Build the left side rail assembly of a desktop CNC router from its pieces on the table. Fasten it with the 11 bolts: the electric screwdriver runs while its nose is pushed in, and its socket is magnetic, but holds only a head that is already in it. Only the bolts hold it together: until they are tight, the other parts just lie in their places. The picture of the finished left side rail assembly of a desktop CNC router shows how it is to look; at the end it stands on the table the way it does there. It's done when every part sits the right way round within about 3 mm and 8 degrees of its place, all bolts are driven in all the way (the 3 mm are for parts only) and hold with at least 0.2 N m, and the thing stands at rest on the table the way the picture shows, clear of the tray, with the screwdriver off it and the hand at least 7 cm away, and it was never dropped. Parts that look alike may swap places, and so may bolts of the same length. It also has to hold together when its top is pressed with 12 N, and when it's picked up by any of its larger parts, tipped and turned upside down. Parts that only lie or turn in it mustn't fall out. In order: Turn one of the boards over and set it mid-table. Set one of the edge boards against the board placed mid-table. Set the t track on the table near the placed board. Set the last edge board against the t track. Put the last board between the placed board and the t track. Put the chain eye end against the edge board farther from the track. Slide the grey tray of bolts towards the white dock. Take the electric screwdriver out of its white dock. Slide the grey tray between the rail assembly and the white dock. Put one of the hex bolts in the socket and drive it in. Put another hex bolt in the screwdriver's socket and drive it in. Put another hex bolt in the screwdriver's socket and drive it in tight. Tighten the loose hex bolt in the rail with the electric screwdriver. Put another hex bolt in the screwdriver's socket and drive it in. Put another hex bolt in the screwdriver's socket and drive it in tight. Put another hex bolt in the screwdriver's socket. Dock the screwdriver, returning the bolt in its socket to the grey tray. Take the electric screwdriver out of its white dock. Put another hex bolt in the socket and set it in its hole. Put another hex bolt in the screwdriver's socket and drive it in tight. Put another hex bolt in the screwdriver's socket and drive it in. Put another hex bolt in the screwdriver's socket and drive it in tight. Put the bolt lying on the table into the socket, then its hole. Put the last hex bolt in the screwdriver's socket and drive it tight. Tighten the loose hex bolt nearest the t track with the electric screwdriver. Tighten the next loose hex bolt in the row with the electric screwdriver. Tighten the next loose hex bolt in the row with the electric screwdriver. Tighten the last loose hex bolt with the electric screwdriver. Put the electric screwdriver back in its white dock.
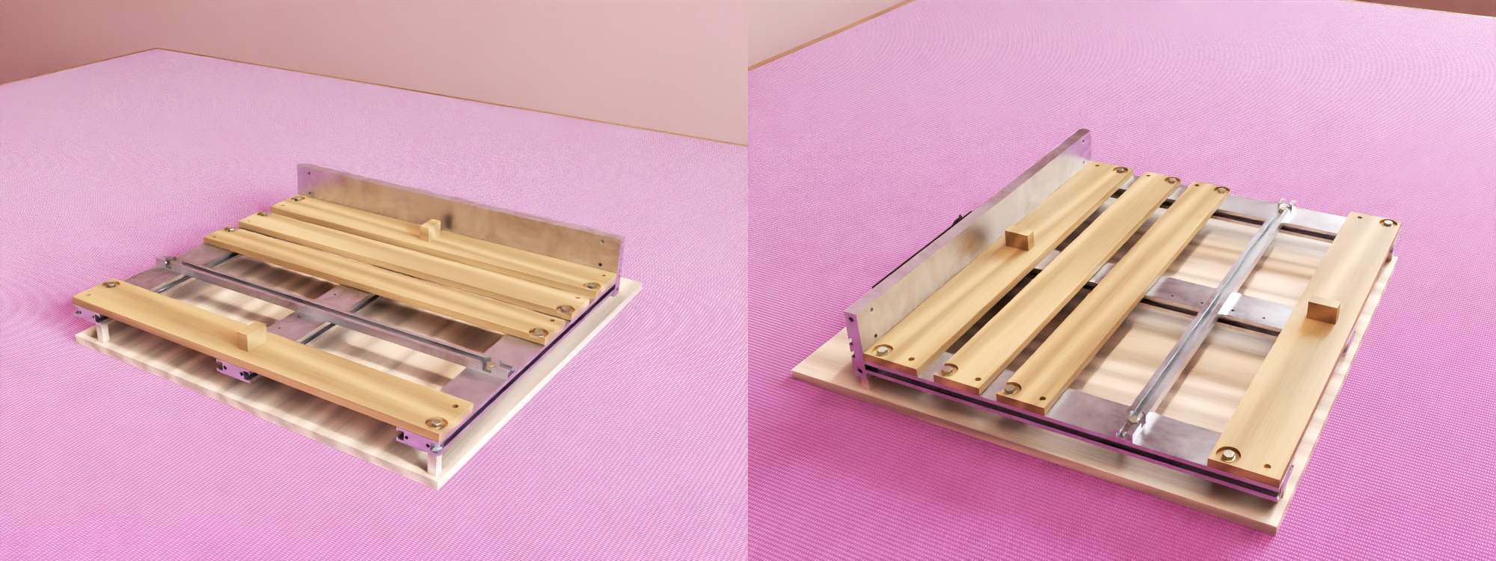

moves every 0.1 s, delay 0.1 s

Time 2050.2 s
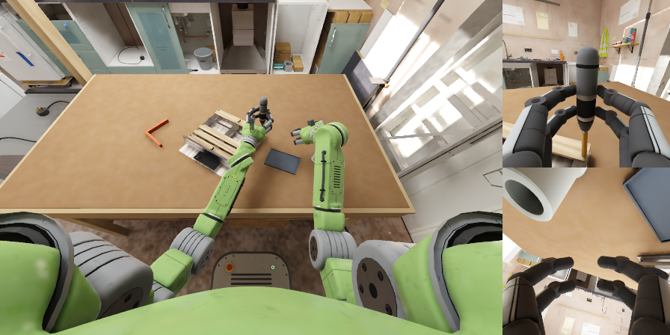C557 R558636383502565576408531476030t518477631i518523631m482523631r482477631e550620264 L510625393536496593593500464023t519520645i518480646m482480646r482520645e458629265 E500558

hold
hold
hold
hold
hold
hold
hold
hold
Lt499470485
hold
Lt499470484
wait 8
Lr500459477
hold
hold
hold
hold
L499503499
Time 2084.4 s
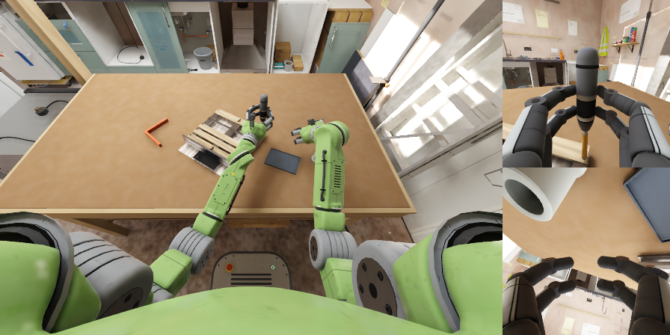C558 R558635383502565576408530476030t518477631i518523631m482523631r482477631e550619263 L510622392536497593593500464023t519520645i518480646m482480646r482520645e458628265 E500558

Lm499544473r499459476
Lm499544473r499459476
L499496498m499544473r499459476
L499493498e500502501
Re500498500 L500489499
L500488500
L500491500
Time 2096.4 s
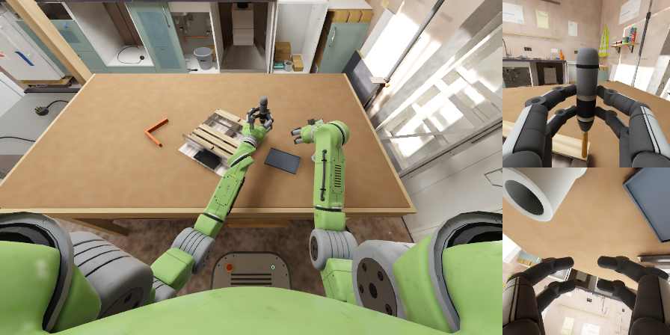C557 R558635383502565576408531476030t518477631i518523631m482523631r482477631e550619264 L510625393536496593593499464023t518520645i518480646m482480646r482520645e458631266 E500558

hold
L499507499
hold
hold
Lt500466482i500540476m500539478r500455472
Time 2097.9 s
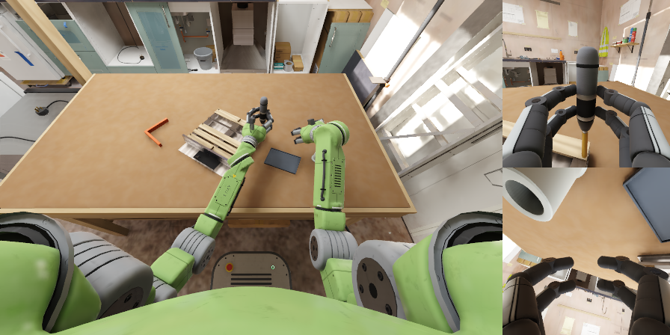C557 R558635383502565576408531476030t518477631i518523631m482523631r482477631e550618264 L510625393536496593593499464024t518520645i518480646m482480646r482520646e458631266 E500558

hold
hold
hold
hold
hold
hold
hold
Lt500470484
hold
hold
hold
hold
hold
hold
hold
hold
hold
Li500544471
Lt500470485
Lm500544473
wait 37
Lr500458474
hold
Lm500544472
hold
hold
hold
hold
hold
hold
hold
hold
hold
hold
hold
hold
hold
hold
hold
hold
hold
hold
hold
L499504499
L499501499
L499496499
L498490498t500471486
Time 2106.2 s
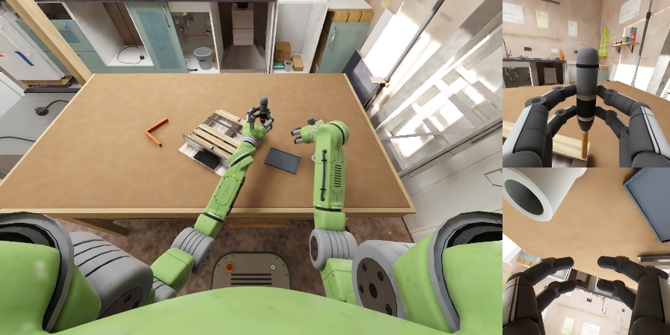C557 R558635383502565576408530476030t518477631i518523631m482523631r482477631e550618263 L510624393536496593593500464024t519520645i518480646m482480646r482520646e458630266 E500558

L495484494
L489478488
L483486479501500500500
L481493476
L484501480501500500500
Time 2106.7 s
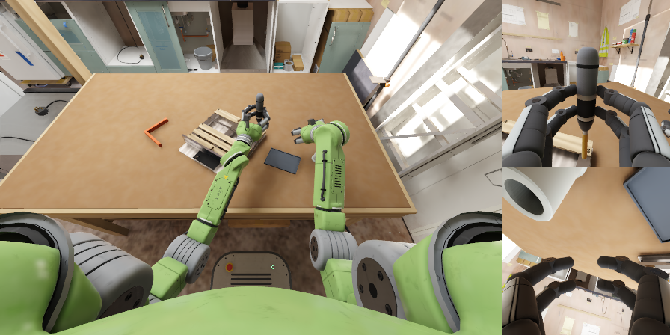C558 R558635383502565576408530476030t518477631i518523631m482523631r482477631e550618263 L505618386536497593593500464024t519520645i518481646m482480646r482520646e456629260 E500558

L489506488
L495507495
L499506498
hold
hold
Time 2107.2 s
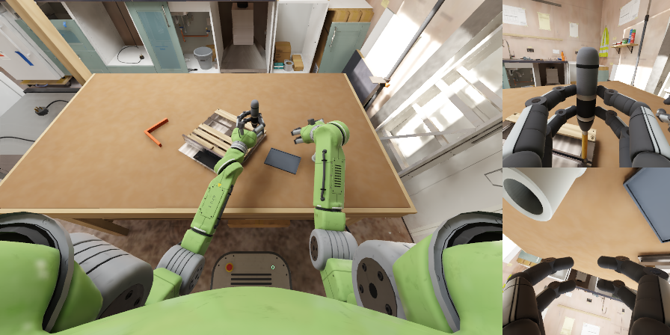C558 R558635383502565576408530476030t518477631i518523631m482523631r482477631e550618263 L501621382536496593593500464024t519520645i518481646m482480646r482520646e453630253 E500558

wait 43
Lm500544471
hold
hold
hold
hold
hold
hold
hold
hold
hold
hold
hold
hold
hold
hold
hold
hold
hold
hold
Lt500471487
hold
hold
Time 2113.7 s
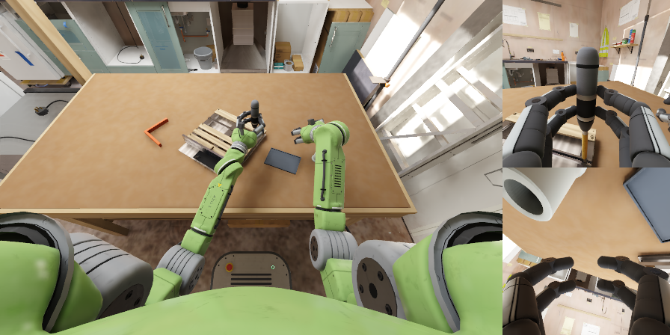C558 R558635383502565576408530476030t518477631i518523631m482523631r482477631e550618263 L501621382536496593593500464024t519520645i518481646m482480646r482520646e453630254 E500558

Lt500471486
Lm500544472
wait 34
L500499499r500457474
hold
L501500499
L500502499
L500503499
L500502498
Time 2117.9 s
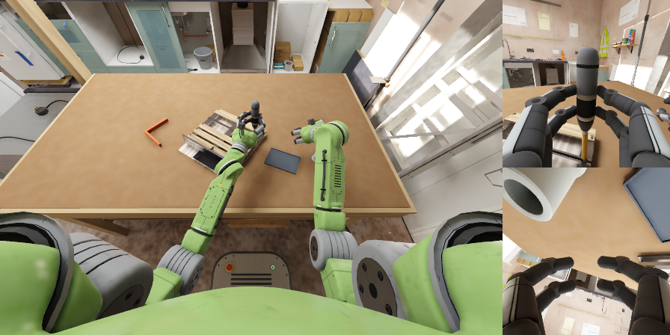C558 R558635383502565576408530476030t518477631i518523631m482523631r482477631e550618263 L501622382536496593593500464024t518520646i518481646m482480646r482520646e453630254 E500558

L500501498
hold
hold
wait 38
L500499499
L500502499
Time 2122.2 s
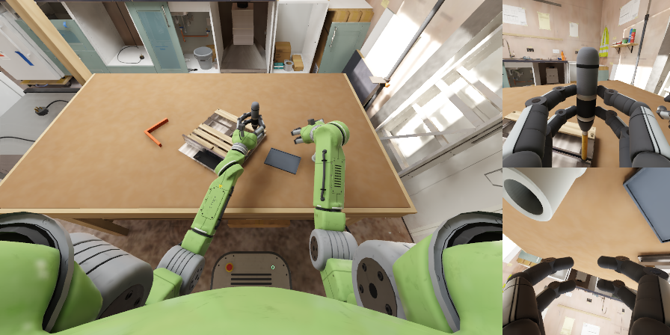C558 R558635383502565576408530476030t518477631i518523631m482523631r482477631e550618263 L501623382536496593593500464024t518520646i518481646m482480646r482520646e453630253 E500558

L500504499
L500504499
L500504499
L500506499
L499507499
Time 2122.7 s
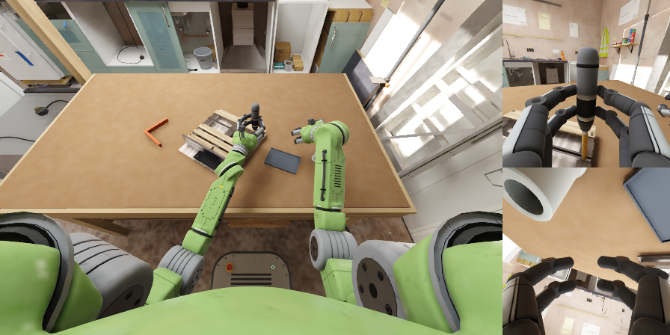C558 R558635383502565576408531476030t518477631i518523631m482523631r482477631e550618263 L502624382536496593593500464024t519520646i518481646m482480646r482520646e453631254 E500558

L499506499
hold
hold
hold
hold
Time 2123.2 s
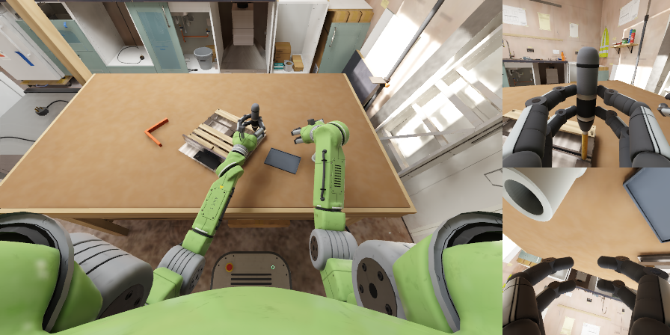C557 R558635383502565576408531476030t518477631i518523631m482523631r482477631e550619263 L502625383536495593593500464024t519520646i518481646m482480646r482520646e453631254 E500558

L499506499
hold
L500506499
hold
L499506499
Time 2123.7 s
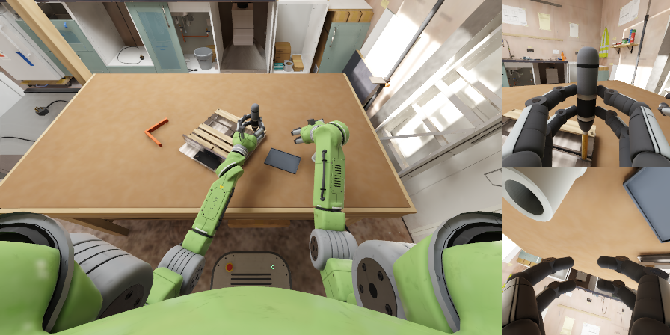C557 R558635383502565576408531476030t518477631i518523631m482523631r482477631e550619264 L502625383536495593593500464024t519520646i518481646m482480646r482520646e453631254 E500558

L499506499
hold
hold
L499506499
Lt500468484i500540476m500540477r500454471
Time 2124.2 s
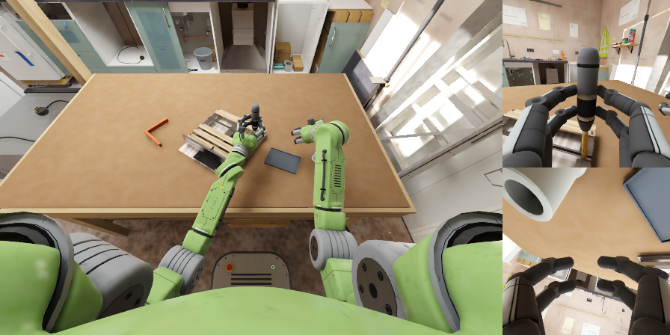C557 R558635383502565576408531476030t518477631i518523631m482523631r482477631e550619264 L501625383536495593593500464023t519522646i518483644m482482645r482522647e453631254 E500558

L502506498i500535481m500535482r500452468
L503506497t500464482i500533484m500533485
Lt500465482i500536480m500536482r500452468
Li500540476m500540477r500454470
Lt500470485i500544471m500544473r500456472
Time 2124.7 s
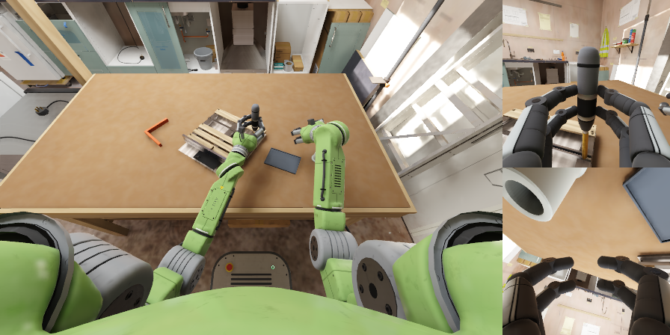C557 R558635383502565576408531476030t518477631i518523631m482523631r482477631e550619264 L501625383536495593593500464023t519520646i518481646m482480646r482520646e453631254 E500558

L499507499t499471486r500457473
hold
hold
hold
hold
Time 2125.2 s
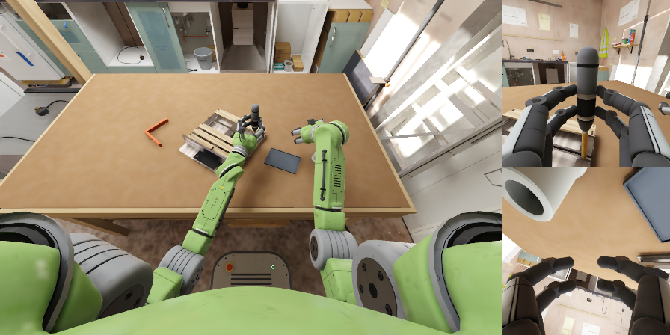C557 R558635383502565576408531476030t518477631i518523631m482523631r482477631e550619264 L502626383536495593593500464023t518520645i518481646m482480646r482520645e453631254 E500558

hold
hold
hold
hold
hold
hold
hold
hold
hold
Lm500544472
Lt500471486
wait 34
L499506499t500475488i500540475m500540477r500461478
L499504499t500480492i500534482m500533483r500468484
L499502498t500484494i500529486m500528487r500473488
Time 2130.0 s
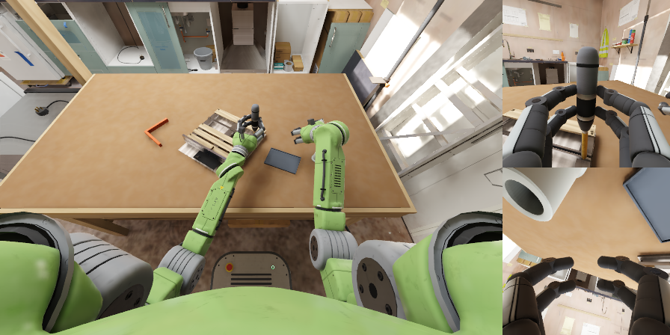C557 R558635383502565576408531476030t518477631i518523631m482523631r482477631e550619264 L502626383536495593593500464023t518520645i518481646m482480646r482520645e453631254 E500558

L500501498t500486496i500525488m500525490r500476490
L500500499t500488496i500522490m500522491r500479491
Lt500489496i500520491m500519492r500480492
Lt500489497i500518493m500518494r500481493
Lt500490497i500517493m500516494r500482493
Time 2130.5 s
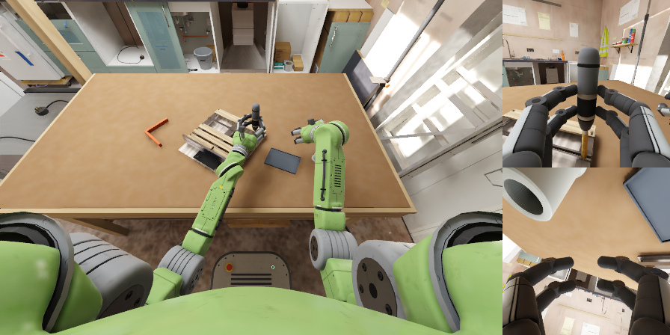C557 R558635383502565576408530476030t518477631i518523631m482523631r482477631e550618263 L502625382536496593593500464025t519522646i518481646m482480646r482521646e453631254 E500558

Li500516494r500483494
Lt500490497i500515494m500515495
Lr500484494
Lm500514495
hold
Li500514494
hold
Li500514495
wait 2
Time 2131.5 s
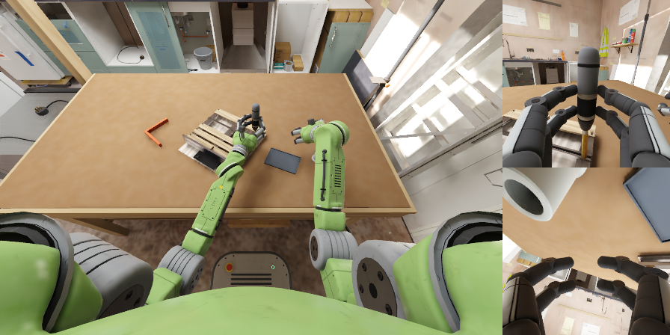C557 R558635383502565576408531476030t518477631i518523631m482523631r482477631e550618263 L502625382536496593593500464025t519522647i518481646m482480646r482521646e453631254 E500558

hold
Lt500492497i500512495m500512496r500486495
Lt500495499i500509497m500509498r500490497
Lt500496499i500507498m500506498r500492497
Lt500497499i500505498m500505499r500494498
Lt500498499i500504499m500504499r500495499
Li500503499m500503499r500496499
Li500503499m500502499
Li500502499r500497499
Lt500499500
hold
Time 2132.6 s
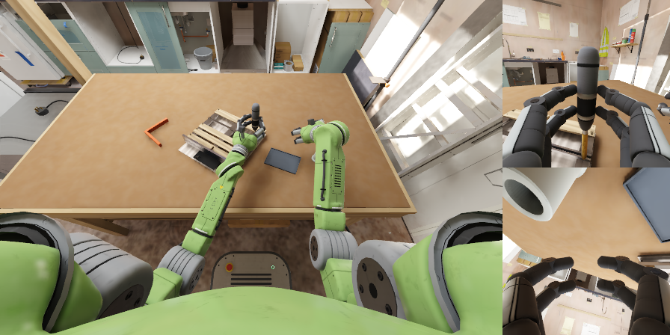C557 R558635383502565576408531476030t518477631i518523631m482523631r482477631e550618263 L502625382536496593593500464028t519523646i518479646m482478646r482522646e453631253 E500558

Li500502500m500502500r500498500
hold
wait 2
Lt500499500i500501500m500501500r500499500
Lt500501500i500499500m500499500r500501500
hold
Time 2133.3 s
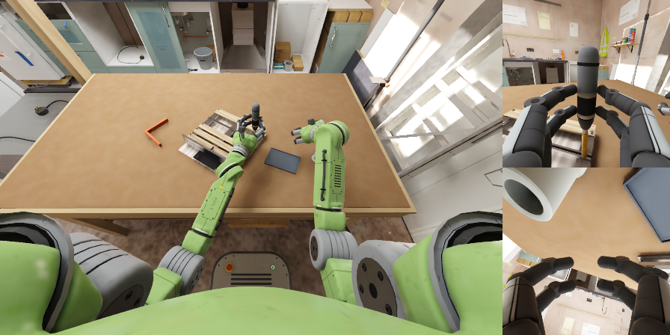C557 R558635383502565576408531476030t518477631i518523631m482523631r482477631e550618263 L502625382536496593593500464028t519523647i518479647m482478647r482523647e453631253 E500558

Lt500502500i500498500m500498500r500502500
Lt500503500i500497500m500497500r500503500
Lt500504500i500494500m500495500r500504500
hold
hold
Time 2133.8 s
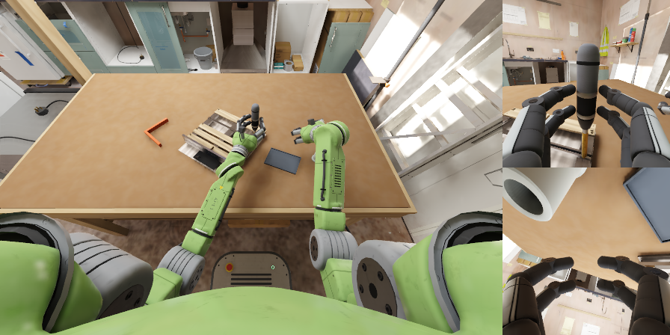C558 R558635383502565576408530476030t518477631i518523631m482523631r482477631e550618263 L502625382536496593593500464035t519526647i518475647m482475647r482526647e453631253 E500558

hold
hold
hold
hold
hold
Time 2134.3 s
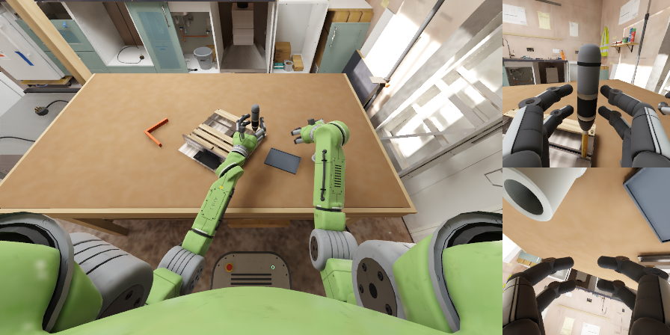C558 R558635383502565576408531476030t518477631i518523631m482523631r482477631e550618263 L502625382536496593593500464040t519528647i518472647m482472647r482528647e453631253 E500558

hold
hold
hold
hold
hold
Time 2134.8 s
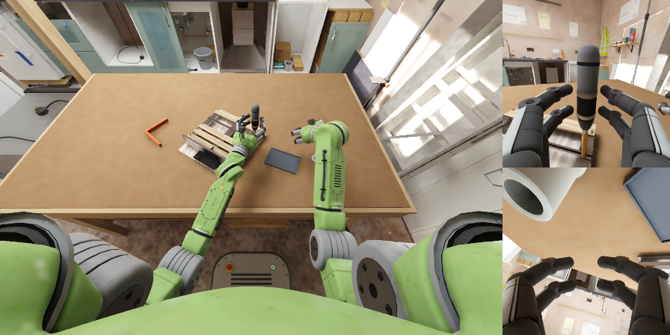C558 R558635383502565576408531476030t518477631i518523631m482523631r482477631e550618263 L502625382536496593593500464040t519528647i518472647m482472647r482528647e453631253 E500558

hold
hold
hold
hold
hold
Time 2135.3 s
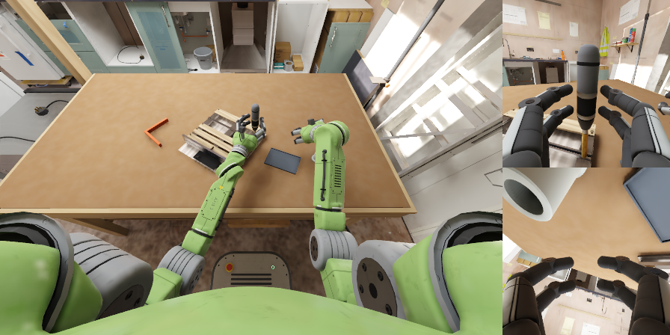C558 R558635383502565576408530476030t518477631i518523631m482523631r482477631e550618263 L502625382536496593593500464040t519528647i518472647m482472647r482528647e453631253 E500558

hold
hold
hold
hold
hold
